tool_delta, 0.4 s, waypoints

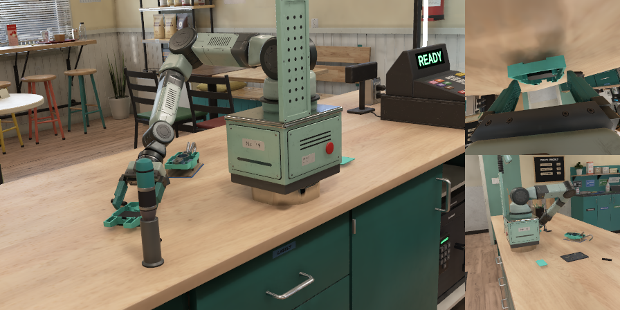R -279 513 1485, -23 61 -75, 96 -1 -30, 94. Camera 552, -1 26 97, 100 5 0

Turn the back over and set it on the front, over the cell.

R506500505500500500500
